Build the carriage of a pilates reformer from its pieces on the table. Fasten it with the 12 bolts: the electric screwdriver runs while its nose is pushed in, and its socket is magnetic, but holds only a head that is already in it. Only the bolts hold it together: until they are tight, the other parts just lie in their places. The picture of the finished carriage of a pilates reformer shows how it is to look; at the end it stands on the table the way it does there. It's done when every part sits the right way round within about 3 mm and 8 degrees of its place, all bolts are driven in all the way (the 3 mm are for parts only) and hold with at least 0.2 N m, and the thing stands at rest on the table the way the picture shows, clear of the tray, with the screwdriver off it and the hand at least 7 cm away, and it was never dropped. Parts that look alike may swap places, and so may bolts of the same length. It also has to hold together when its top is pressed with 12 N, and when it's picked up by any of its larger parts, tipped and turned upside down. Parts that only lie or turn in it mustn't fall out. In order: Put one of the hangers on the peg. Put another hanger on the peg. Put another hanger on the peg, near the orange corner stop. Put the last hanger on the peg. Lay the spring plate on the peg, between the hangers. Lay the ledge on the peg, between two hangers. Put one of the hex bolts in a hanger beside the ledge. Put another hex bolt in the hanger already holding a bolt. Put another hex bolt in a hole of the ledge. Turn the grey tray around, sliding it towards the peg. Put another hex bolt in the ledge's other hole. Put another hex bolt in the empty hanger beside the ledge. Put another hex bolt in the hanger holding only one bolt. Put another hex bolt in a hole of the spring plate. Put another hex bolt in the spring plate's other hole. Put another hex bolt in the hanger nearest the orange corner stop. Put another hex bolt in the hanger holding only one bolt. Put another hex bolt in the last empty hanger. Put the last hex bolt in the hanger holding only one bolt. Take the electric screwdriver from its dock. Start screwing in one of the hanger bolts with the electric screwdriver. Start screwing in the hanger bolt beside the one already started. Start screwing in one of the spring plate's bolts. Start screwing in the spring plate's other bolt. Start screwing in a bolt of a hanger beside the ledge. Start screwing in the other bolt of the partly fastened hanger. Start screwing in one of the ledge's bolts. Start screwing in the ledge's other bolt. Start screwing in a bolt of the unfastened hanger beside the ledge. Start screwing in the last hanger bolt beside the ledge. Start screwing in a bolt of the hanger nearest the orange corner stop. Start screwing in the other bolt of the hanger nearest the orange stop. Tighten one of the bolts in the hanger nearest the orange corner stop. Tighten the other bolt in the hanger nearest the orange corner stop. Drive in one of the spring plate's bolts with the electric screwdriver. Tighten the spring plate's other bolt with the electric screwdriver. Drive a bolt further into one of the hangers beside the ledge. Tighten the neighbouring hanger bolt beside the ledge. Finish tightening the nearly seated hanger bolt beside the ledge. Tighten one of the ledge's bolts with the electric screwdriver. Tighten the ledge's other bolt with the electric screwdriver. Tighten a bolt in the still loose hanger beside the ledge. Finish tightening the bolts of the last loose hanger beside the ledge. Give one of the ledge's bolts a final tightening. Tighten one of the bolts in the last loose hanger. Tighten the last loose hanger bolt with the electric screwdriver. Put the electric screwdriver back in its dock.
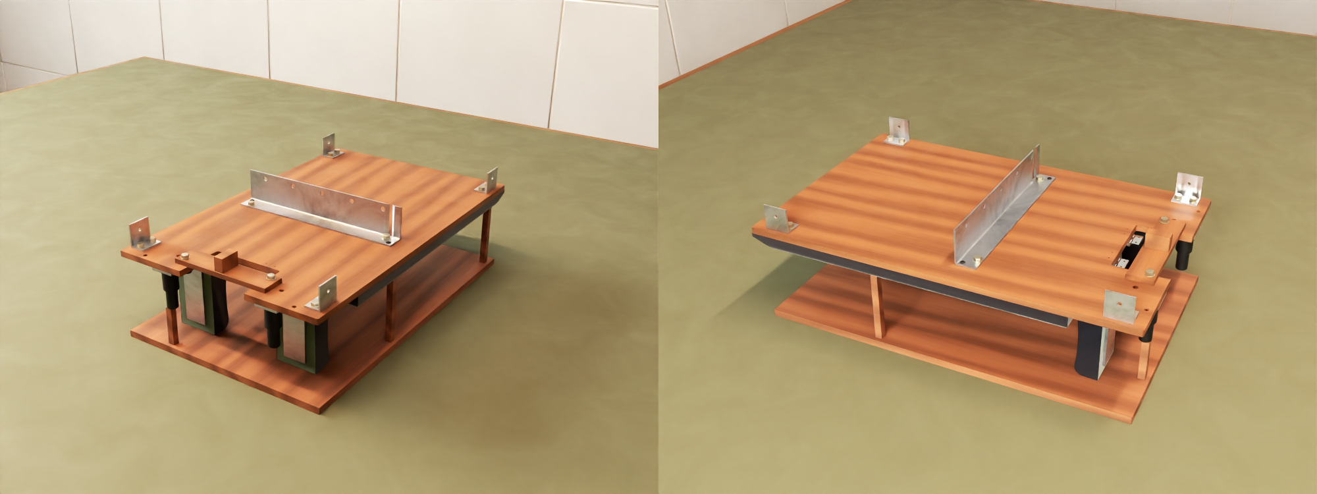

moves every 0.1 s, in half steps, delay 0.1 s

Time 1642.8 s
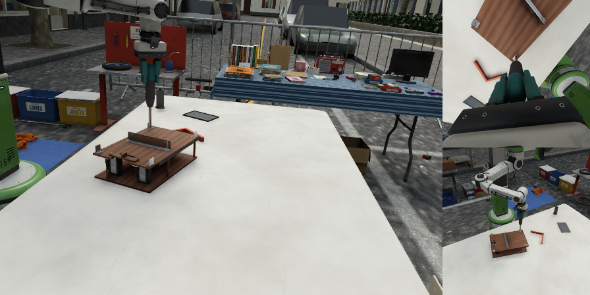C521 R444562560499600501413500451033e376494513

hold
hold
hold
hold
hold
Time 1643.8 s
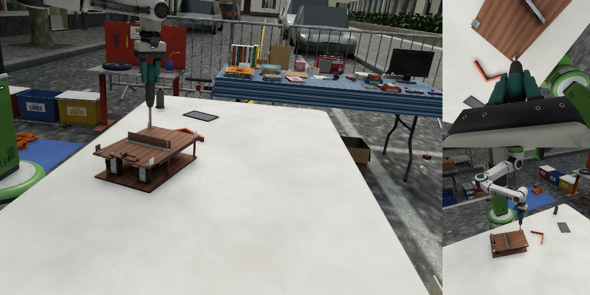C521 R444562560499600501413500451033e377494513

R500508500
hold
R498498500
R498490500
hold
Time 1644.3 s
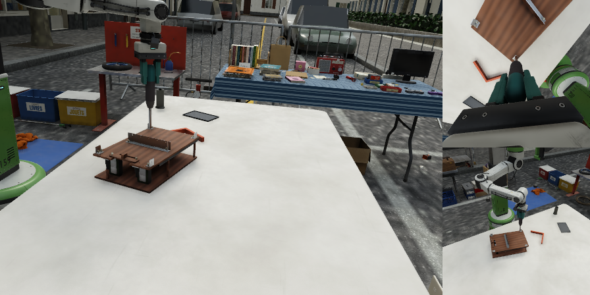C521 R444562560499600501413500451033e376494513

hold
hold
hold
hold
hold
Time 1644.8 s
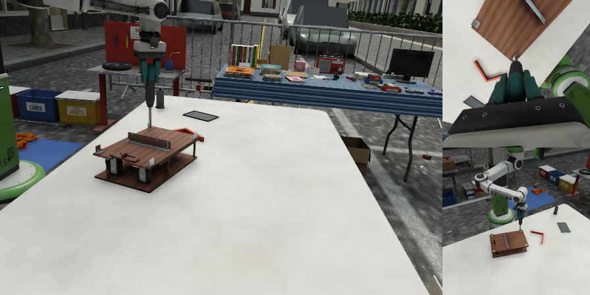C521 R444562560499600501413500451033e376494513

hold
hold
hold
hold
hold
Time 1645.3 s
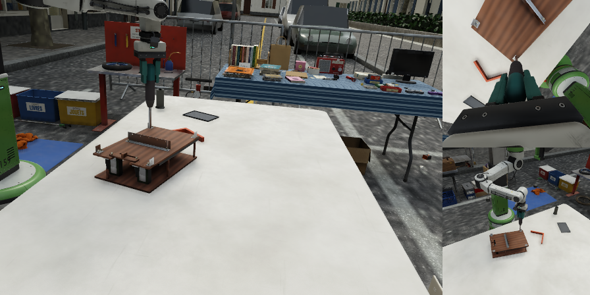C521 R444562560499600501413500451033e376494513

hold
hold
R500500500
R500502500
R500506500
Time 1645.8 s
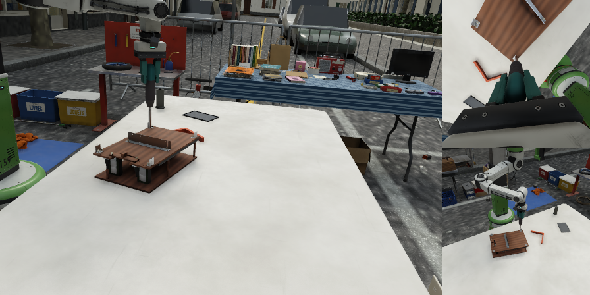C521 R444562560499600501413500451033e376494513

R500512502
hold
hold
R500500500
R498494500
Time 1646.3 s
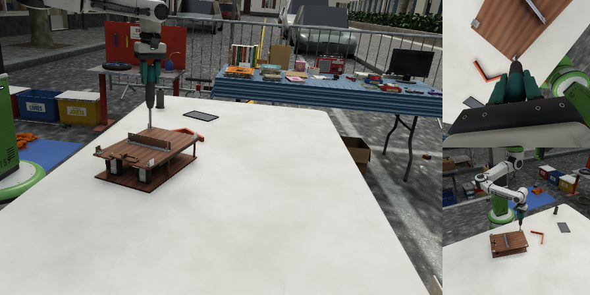C521 R444563560499600501413500451033e377494513

R498492500
hold
hold
hold
hold
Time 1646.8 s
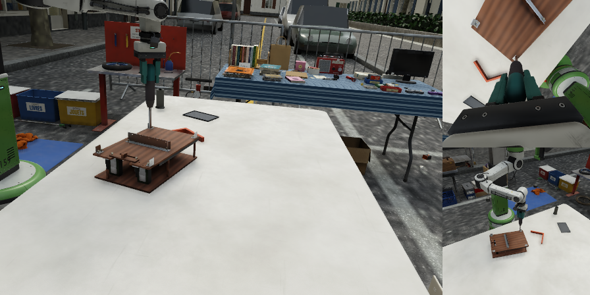C521 R444562560500600501413500451033e376494513

R500498500
hold
hold
hold
hold
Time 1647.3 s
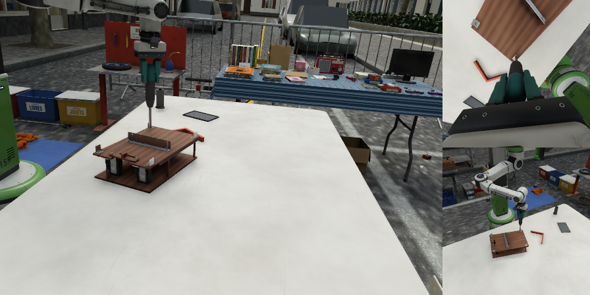C521 R444562560499600501413500451033e376494513

hold
hold
hold
hold
hold
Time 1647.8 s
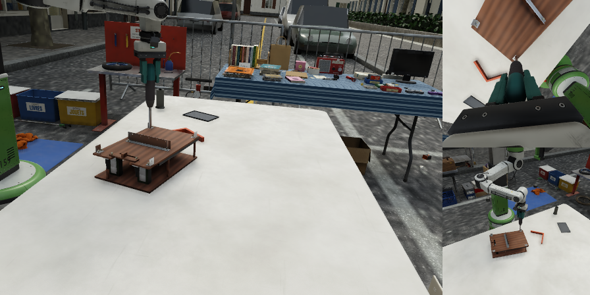C521 R444562560499600501413500451033e376494513

R500502500
R500508500
R500510500
R500508500
R498504500
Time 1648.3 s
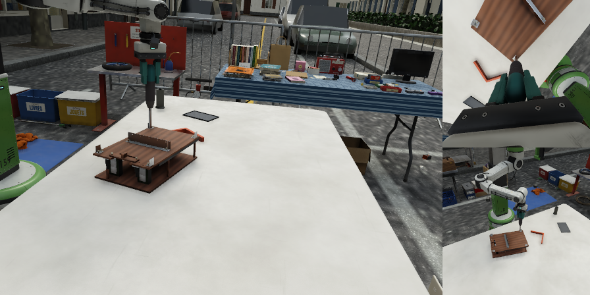C521 R444563560499600501413500451033e376494513

R498494500
R500490500
R500494500
hold
hold
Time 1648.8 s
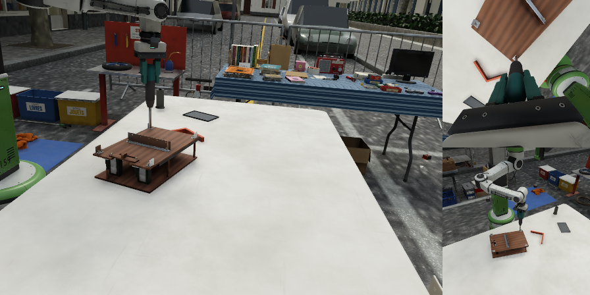C521 R444562560499600501413500451033e376494513

hold
hold
hold
hold
hold
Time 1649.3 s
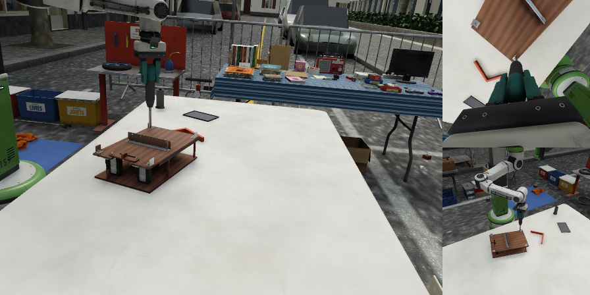C521 R444562560499600501413500451033e376494513

hold
hold
R500498500498500500500
hold
hold
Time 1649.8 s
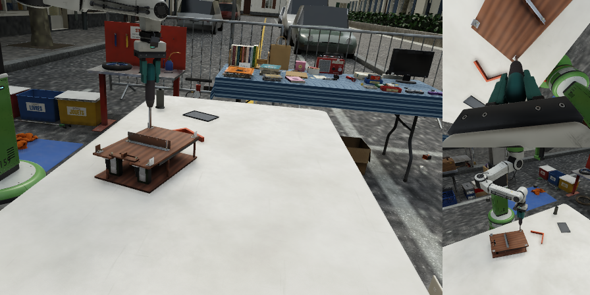C521 R444562560499600501413500451033e376494513

R500500500
R502500500
R502506500
R500510500
R500508500
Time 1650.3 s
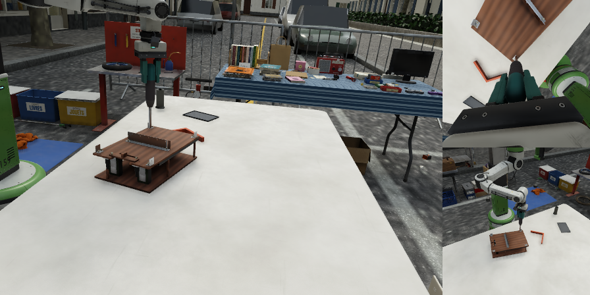C521 R444562560499600501413499451033e377494513

hold
R500498500
R502490500
R502490500
hold
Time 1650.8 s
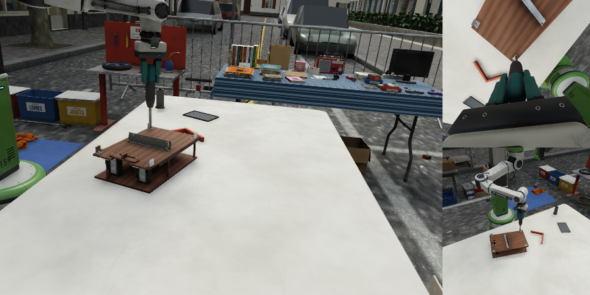C521 R444562560499600501413499451033e377494513

R500494500
hold
hold
hold
R500500500
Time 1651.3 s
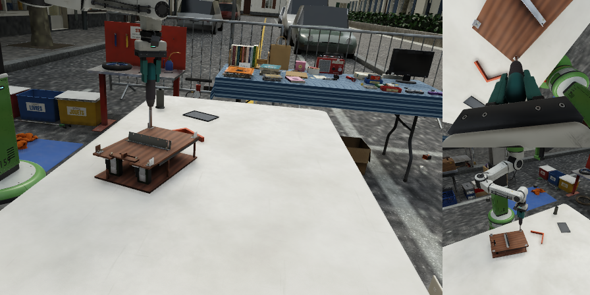C521 R444561560499600500413500451033e377493513

hold
hold
hold
hold
hold
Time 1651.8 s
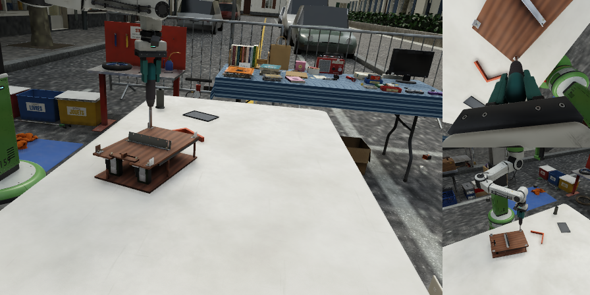C521 R444561560499600500413500451033e377493513

hold
hold
R498498500
R498500500
R498506500
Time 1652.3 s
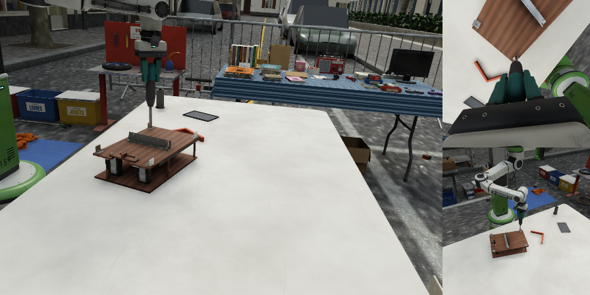C521 R444561560499600500413500451033e377493513

R500510500
hold
R500502500
R500494500
R500490500
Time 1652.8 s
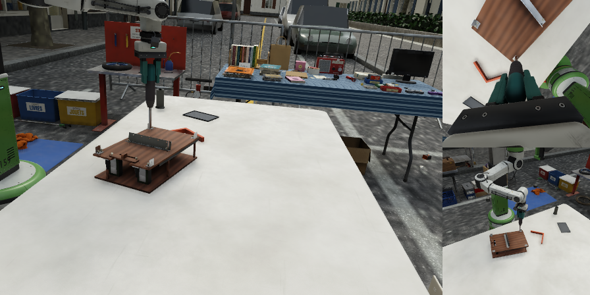C521 R444562560499600500413499451033e377493513

R500492500
hold
hold
hold
R500498500
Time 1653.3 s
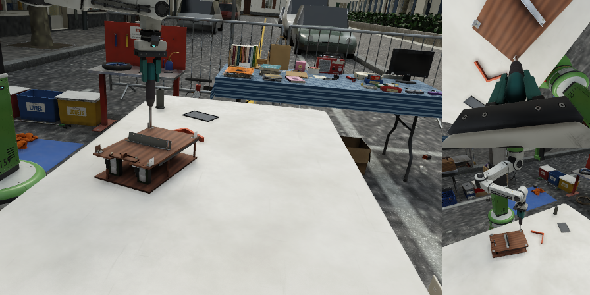C521 R444561560499600500413500451033e377493513

hold
hold
hold
hold
hold
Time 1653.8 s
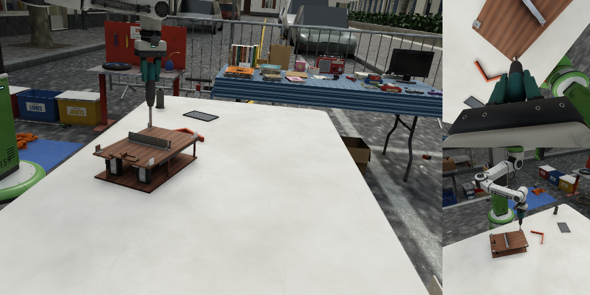C521 R444561560499600500413500451033e377493513

hold
hold
hold
R500500500
R500502500
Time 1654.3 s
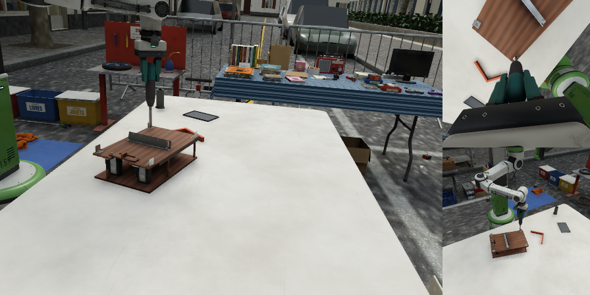C521 R444561560499600500413500451033e377493513

R498506500
R498510500
R500510500
R500506500
R500498502
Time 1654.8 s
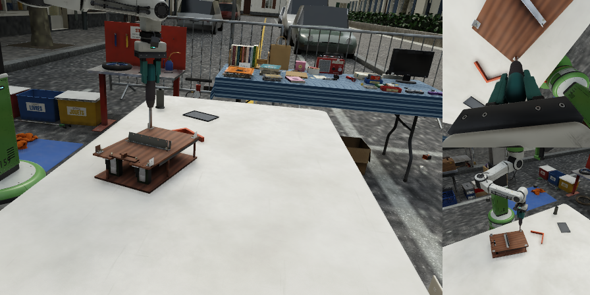C521 R444562560500600500413500451033e377494513

R500490500
hold
hold
R500496500
hold
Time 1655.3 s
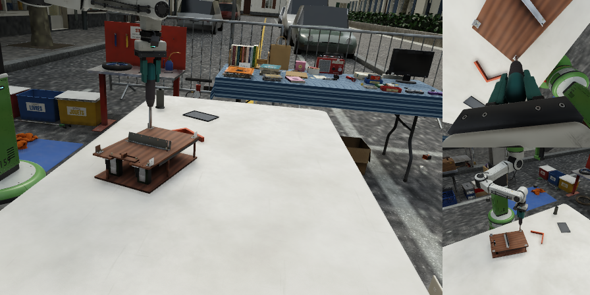C521 R444561560499600500413500451033e377493513

hold
R498498500
hold
hold
R500498500
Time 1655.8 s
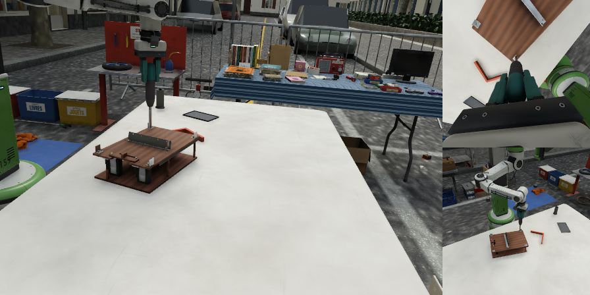C521 R444561560499600500413500451033e377493513

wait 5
R500500500
R500504502
R500508502
R498512502
hold
R500504500
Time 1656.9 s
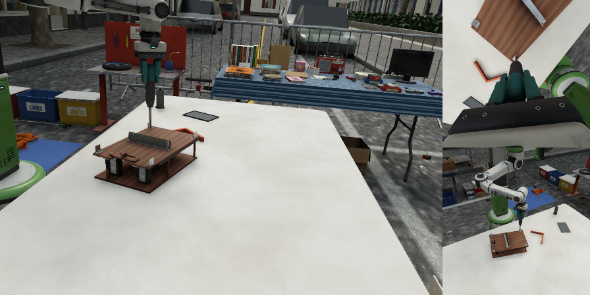C521 R444562560499600500413500451033e377493513

R500496500
R500490498
hold
R500494500
hold
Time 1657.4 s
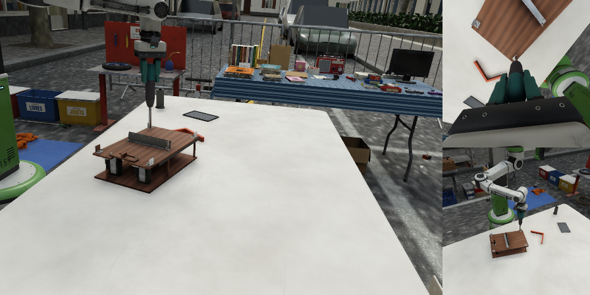C521 R444562560499600501413500451033e376493513

hold
R500496500
hold
R500498500
hold
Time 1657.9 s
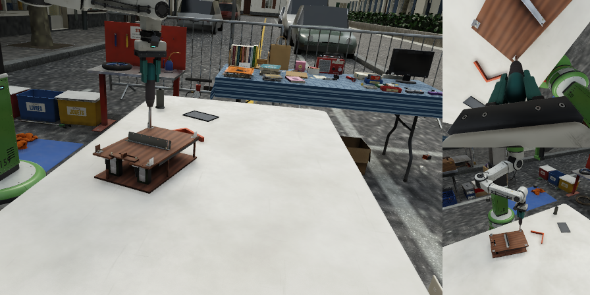C521 R444561560499600500413499451032e377493513

hold
hold
hold
hold
hold
